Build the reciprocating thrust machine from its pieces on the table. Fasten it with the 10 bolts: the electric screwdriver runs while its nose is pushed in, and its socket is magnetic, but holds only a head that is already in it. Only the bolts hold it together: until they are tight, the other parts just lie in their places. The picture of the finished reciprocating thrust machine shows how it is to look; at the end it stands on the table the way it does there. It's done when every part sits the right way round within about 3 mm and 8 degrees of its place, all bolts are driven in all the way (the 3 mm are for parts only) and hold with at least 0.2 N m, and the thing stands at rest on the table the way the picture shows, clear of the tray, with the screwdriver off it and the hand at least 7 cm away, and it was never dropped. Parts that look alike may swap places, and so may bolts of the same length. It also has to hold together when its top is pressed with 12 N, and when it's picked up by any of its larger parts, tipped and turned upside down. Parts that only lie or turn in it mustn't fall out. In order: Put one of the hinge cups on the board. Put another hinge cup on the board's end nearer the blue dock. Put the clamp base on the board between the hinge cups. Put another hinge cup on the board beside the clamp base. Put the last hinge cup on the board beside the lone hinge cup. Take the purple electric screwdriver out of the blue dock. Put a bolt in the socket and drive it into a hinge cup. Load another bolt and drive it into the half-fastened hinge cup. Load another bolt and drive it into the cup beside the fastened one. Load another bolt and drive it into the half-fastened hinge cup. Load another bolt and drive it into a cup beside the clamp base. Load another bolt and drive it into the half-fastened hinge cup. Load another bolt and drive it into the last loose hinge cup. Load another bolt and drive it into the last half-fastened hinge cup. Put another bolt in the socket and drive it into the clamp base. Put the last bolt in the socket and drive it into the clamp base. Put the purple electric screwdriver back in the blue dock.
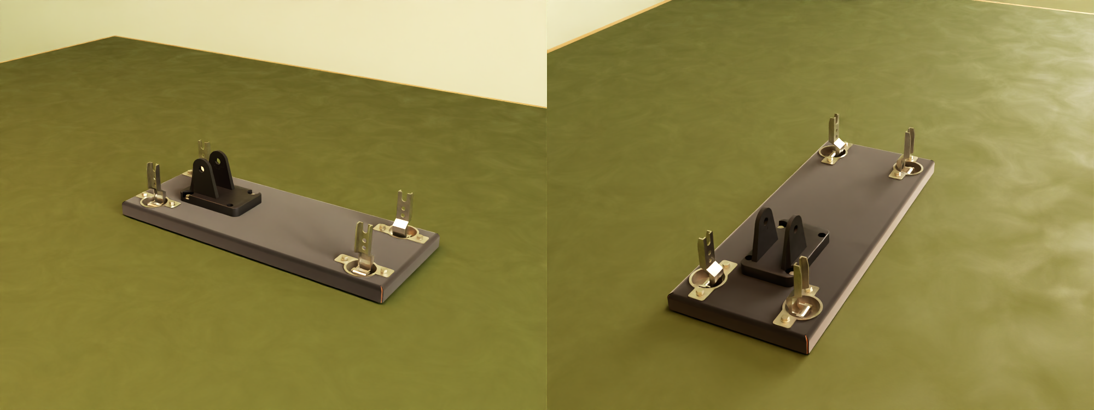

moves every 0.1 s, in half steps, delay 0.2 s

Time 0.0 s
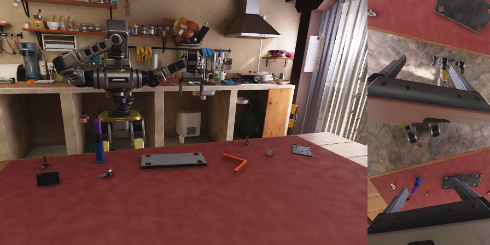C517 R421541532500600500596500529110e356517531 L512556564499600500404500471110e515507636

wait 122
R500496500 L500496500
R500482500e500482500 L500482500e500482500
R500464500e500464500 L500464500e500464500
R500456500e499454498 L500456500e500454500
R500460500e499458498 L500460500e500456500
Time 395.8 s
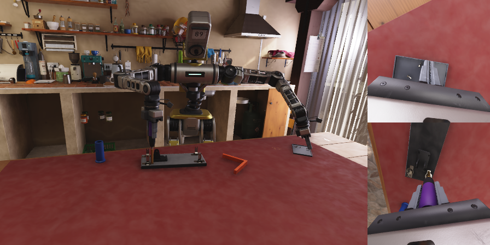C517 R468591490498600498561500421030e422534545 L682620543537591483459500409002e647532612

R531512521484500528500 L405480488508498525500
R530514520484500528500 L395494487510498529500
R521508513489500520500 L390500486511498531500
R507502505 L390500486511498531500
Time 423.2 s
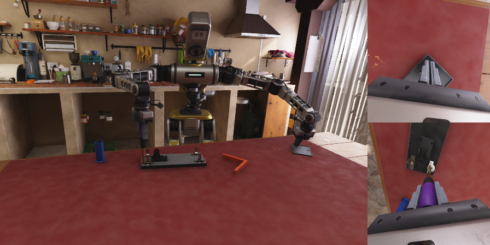C517 R457591488500600500561500421030e418534548 L673626566492591540598500518002e644544599

hold
hold
hold
hold
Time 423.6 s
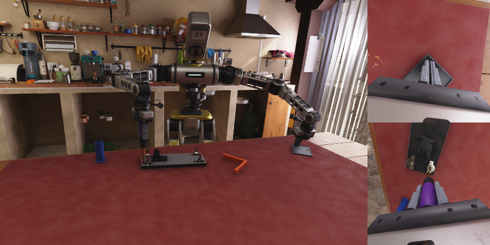C517 R457591488500600500562500421030e418534548 L673626566492591540598500518002e644544599

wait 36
R498508501 L500490500
R499502503 L500472500
R498498513490500499500 L496448498498500501500
R498500529476500498500 L490430494500504504500
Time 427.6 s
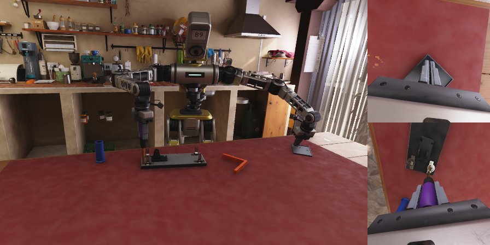C517 R457591488500600500562500421030e418533548 L673626566492591541598501518002e644543599

R499504538467500499500 L465436488499514514500
R500506539465500500500 L435456476496526525500
R499510538467500499500 L411476471495534531500
R497512539467500496500 L401490470493536536500
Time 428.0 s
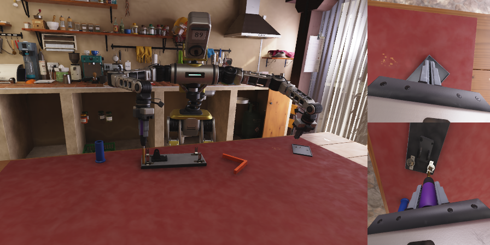C517 R457591493500599483562487422030e409533556 L670613565490591540599505513002e646538604

R497506530477500497500 L398496472490538538500
R499498514 L398498472487538538500
R500490504 L398498472487536538500
R500486504 L396498473485536539500
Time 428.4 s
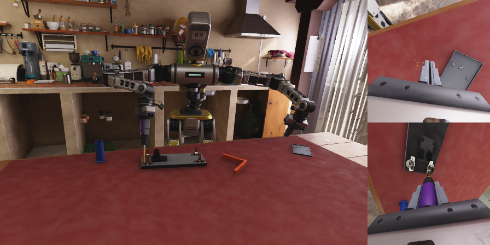C517 R456593501502592460561468428030e400535567 L649609559478589539594530485002e646538604

R500476504503500501500 L398496472483536538500
R501462502504500500500 L399494471480536537500
R505444501510500501500 L400494468479534535500
R509430504516500500500e513468479 L397496467476534535500e490516471
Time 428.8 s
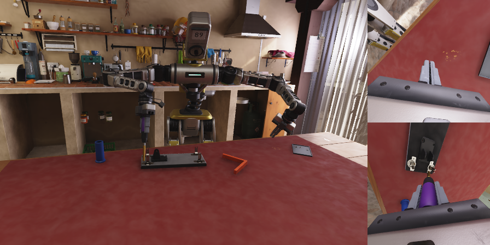C517 R457590502502592462561469427030e399534567 L627608553464585538574551456002e645540601

R530434512516500500500 L397498467476534535500
R558452524514500501500 L398496469475532536500
R579472532513500502500 L399494471474532534500
R588482536512500500500 L399492471471530533500
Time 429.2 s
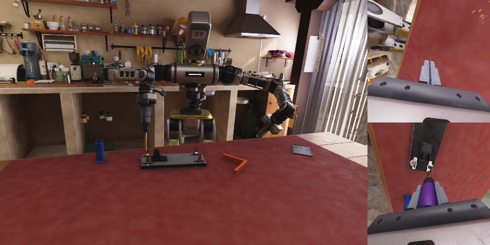C517 R460576503502596471561476425030e402528563 L604607546452580535544557431002e643544595

R594486538509500499500 L399492471469530534500
R596486537509500499500 L399492471468530533500
R593488536510500501500 L400494468468528533500
R593488536510500501500 L400494468465526532500
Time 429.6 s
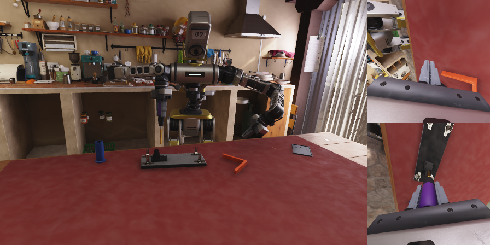C517 R478572510501598480561484423030e413526552 L582605539440573531512547412002e639551589

R594488538509500499500e575484458 L400494468464524530500
R595486540509500499500 L401494470464524530500
R594486538509500499500 L413498474468520525500
R595484535511498498500 L432504482476514519500e471522478
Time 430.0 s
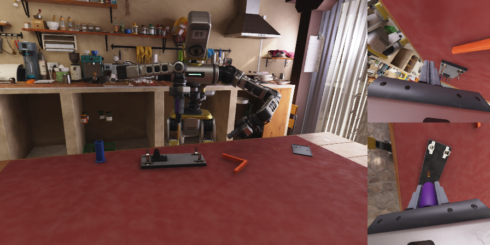C517 R499569519500599487561490422030e429524541 L560604532429565527484522404002e632559581

R594484533511498498500 L451508492485508511500
R592486534509500499500 L466514501493502504500
R583492530507500500500 L481514504498500501500
R570494521504500500500
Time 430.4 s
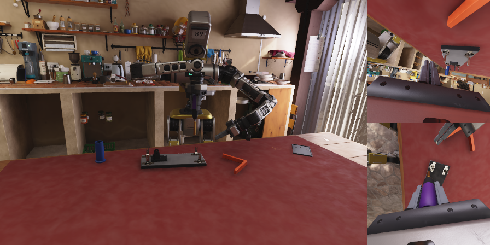C517 R519566526500600495562496421030e448521535 L545604528423559525471501404002e625565576

R554500510503500498500
R539506500502500499500 L500500500
R521508497
R508504498
